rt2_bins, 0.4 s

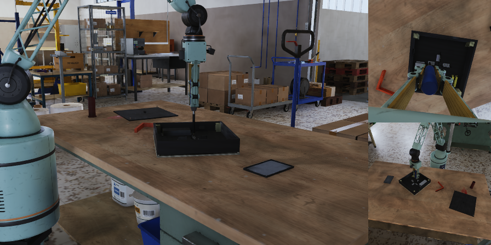R 350 -609 176, 0 0 -100, -96 -28 0, 31. Base. Camera -1141 -808 419, 96 15 -22, 16 -99 0

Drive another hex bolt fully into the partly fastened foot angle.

0 129 129 126 128 128 128 225 128 128 128
